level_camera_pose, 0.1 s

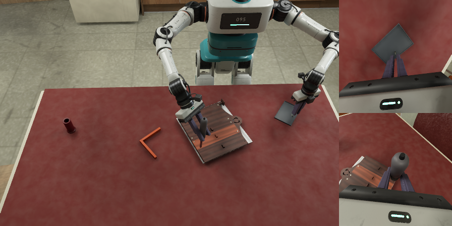R 139 1052 682, 47 76 -45, -69 1 -72, 31. L 657 1182 912, 0 100 1, 93 0 36, 10. Base. Camera 1235, -1 79 61, 100 2 0
R535763420547576455431501428031 L664796478500600501593500536010 B500500500

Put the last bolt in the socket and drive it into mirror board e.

R534767420546576455430500429000 L665800478500600500593500536010
